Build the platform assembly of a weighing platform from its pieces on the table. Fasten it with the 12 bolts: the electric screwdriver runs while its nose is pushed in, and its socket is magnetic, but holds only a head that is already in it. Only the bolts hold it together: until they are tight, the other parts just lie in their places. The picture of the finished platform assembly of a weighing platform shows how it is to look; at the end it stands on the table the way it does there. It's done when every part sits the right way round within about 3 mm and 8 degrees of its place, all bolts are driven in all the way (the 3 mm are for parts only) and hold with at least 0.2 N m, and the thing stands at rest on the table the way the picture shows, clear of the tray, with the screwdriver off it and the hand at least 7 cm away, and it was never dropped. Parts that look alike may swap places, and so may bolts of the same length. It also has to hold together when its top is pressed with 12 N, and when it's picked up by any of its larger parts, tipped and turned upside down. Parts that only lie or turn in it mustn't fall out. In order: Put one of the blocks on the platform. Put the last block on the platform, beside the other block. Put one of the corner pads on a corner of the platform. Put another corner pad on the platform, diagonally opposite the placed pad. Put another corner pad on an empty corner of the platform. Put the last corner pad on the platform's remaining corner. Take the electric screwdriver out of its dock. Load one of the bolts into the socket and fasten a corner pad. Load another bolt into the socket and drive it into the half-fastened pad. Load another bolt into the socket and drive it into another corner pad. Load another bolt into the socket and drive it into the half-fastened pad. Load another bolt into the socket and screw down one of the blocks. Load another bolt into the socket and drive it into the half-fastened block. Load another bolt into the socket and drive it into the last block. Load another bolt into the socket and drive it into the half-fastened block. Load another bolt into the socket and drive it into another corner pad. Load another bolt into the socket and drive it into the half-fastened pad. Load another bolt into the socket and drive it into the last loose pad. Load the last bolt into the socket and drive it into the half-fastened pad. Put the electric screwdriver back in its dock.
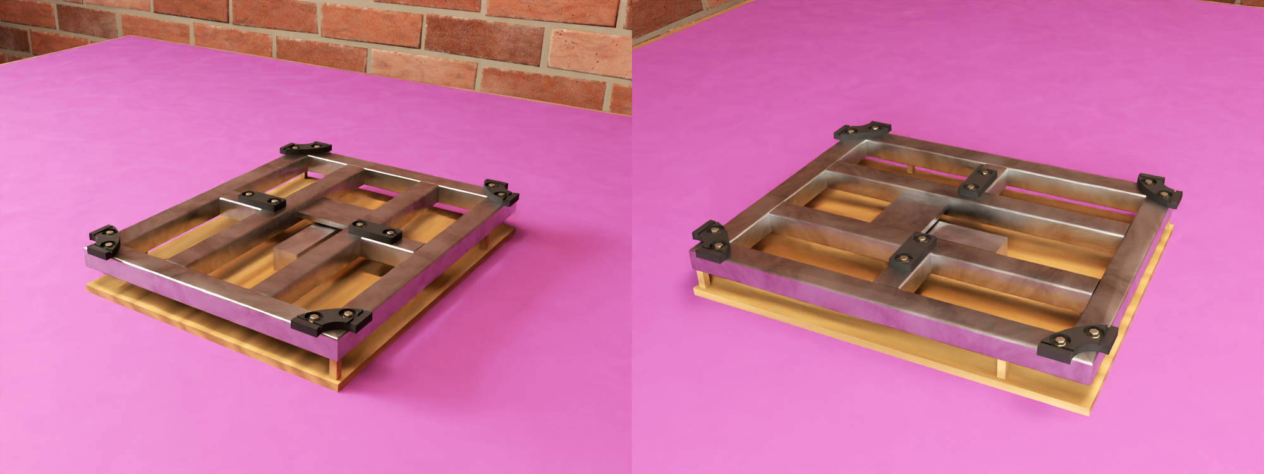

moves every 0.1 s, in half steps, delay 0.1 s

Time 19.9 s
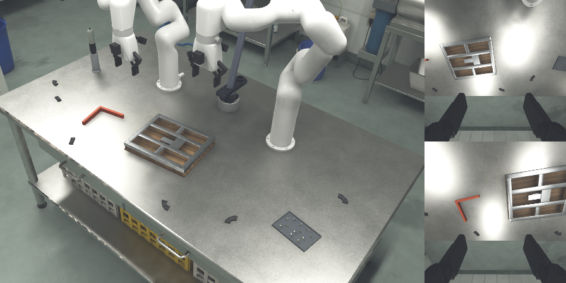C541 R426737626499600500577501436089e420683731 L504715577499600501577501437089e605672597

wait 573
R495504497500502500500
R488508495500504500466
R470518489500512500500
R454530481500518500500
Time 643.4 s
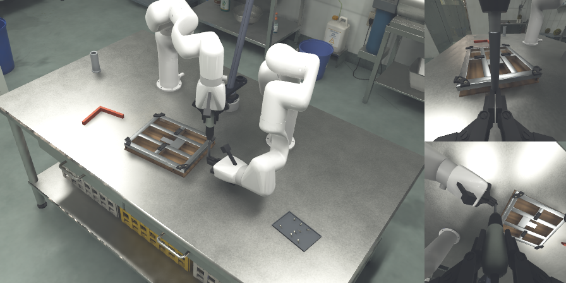C541 R508745560502600500402502519031e469692659 L511794559429521567569500573002e568686563

R501500504500558500500
R497502503500560500500
R496502501500558500500
R498502499502558499500
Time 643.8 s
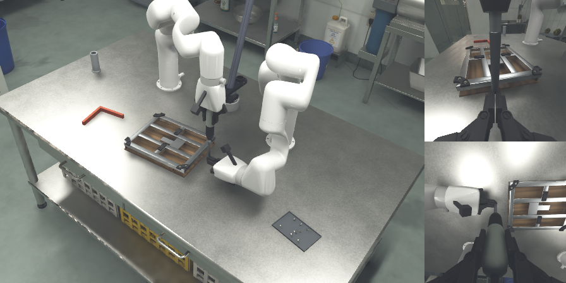C541 R508745560502600499420502560031e470691660 L510794559429521567569500573002e568686563

R499502498502558501500
R499500498500558500500
R500498500498558501500
R500498500498560501500
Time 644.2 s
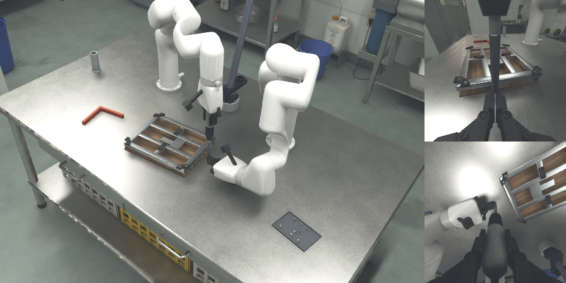C541 R507746560501600499453502588031e472692660 L510794559429521567569500573002e568686563

R502500499500560500500
R502500499501560502500
R500498500500558500500
R500498500500560500500
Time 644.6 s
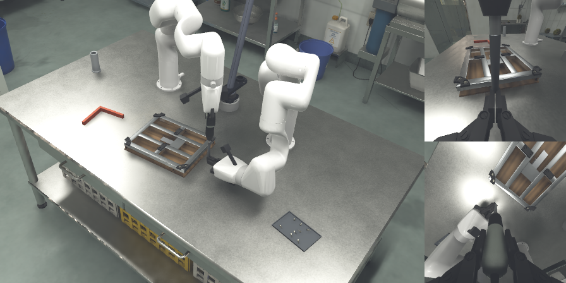C541 R508746560500600499497501600031e473691660 L510794559429521567569500573001e568686563

R500498500500560500500
R501500502500558500500
R500500500500552500500
R500502500500524500500
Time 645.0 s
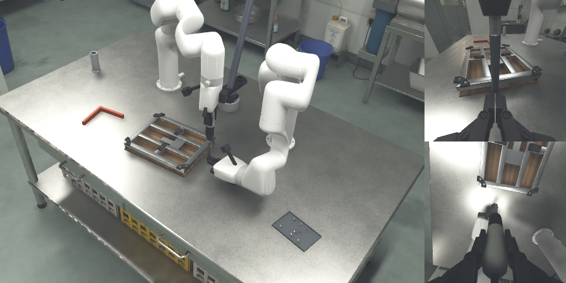C541 R508746561500600498541502591031e474691661 L511794559429521567569500573001e568686563

R500502500500498500500
hold
R500502500500494500500
R500502500500480500500
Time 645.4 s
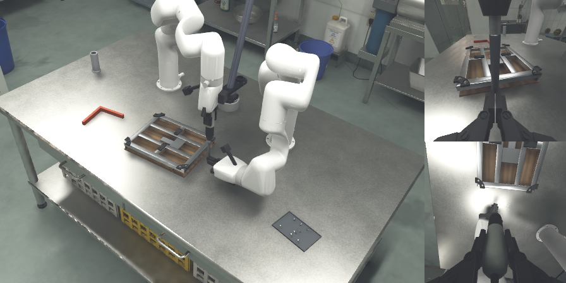C541 R508746560500600498544501590031e475691661 L510794559429521567569500573001e568686563

R500502500500466500500
R498502501500460500500
R500502500500458500500
R500500500500460500500
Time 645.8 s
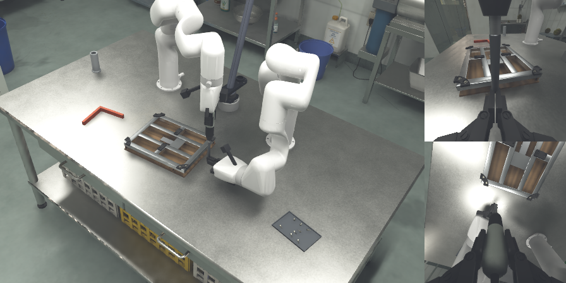C541 R508746560500600498520502598031e474691661 L510794559429521567569500573002e568686563

R500500500500460500500
R500500500500458500500
R500502500500464500500
R500502500500486500500
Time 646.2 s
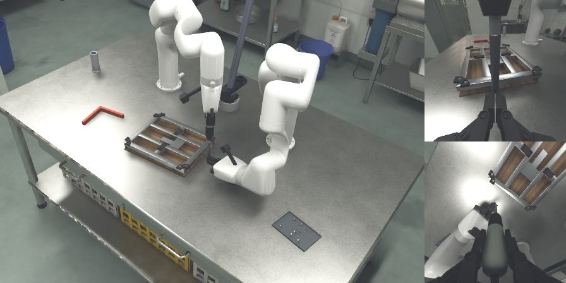C541 R508746560501600499489501599031e473691661 L510794559429521567569500573001e568686563

R501502502500504500500
R500502500500508500500
hold
hold
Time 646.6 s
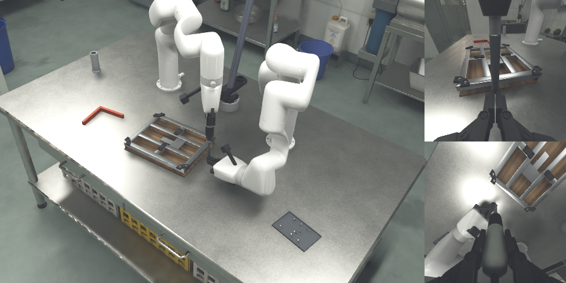C541 R508746560501600498489502599031e473691661 L510794559429521567569500573001e568686563

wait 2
R500500500500492500500
R500498500500472500500
R500496500500456500500
R500496500500452500500
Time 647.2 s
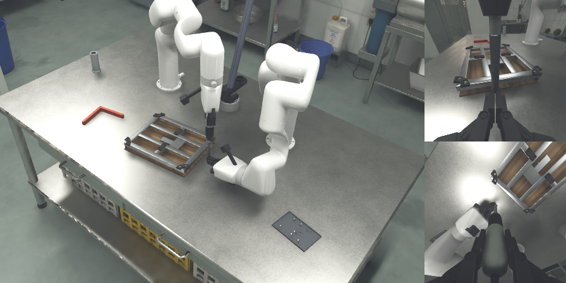C541 R508746560501600499479502598031e473691661 L510794559429521567569500573001e568686563

R500498500500450500500
R500498500500448500500
R500498500500450500500
R500498500500450500500
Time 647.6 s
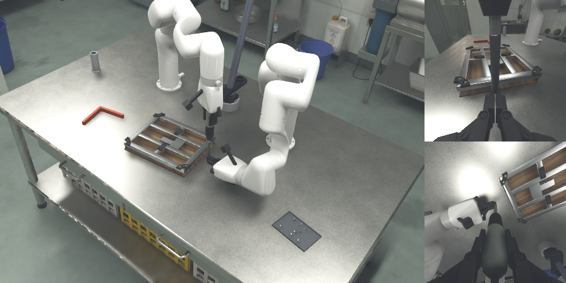C541 R508746560501600499445502583031e472691660 L510794559429521567569500573001e568686563

R500498500500450500500
R500500500500450500500
R500500500500450500500
R500500500500450500500
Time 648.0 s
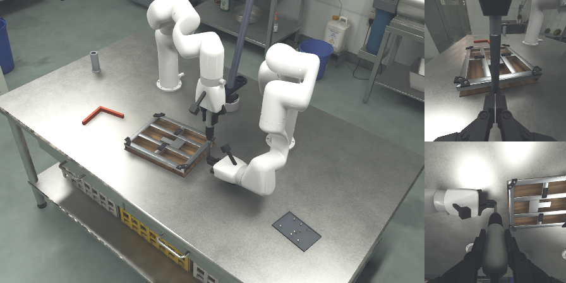C541 R508746560501600499418501557031e471691660 L510794559429521567569500573002e568686563

R498500501500450500500
R500500500500450500500
R500500500500460500500
R500500500500488500500
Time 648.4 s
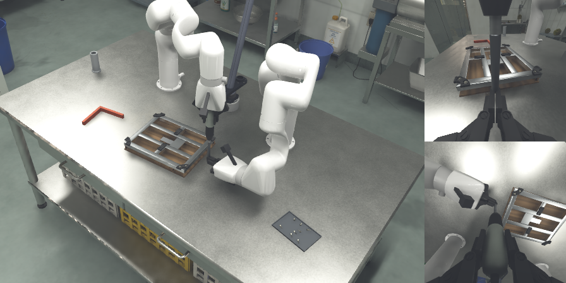C541 R508746560501600500402501521031e469692659 L510794559429521567569500573002e568686563

R500502500500506500500
hold
R500502500500508500500
R500500500500522500500
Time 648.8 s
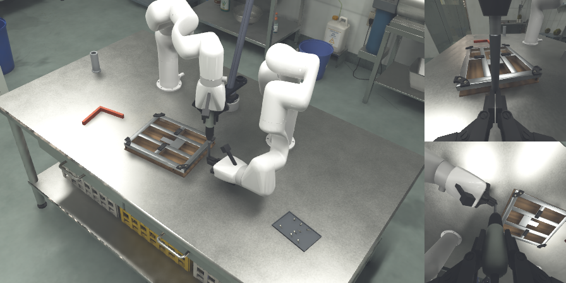C541 R508746560502600500402502518031e469692659 L511794559429521567569500573002e568686563

R500500500500534500500
R500500500500540500500
R500500500500542500500
R502500499500542500500
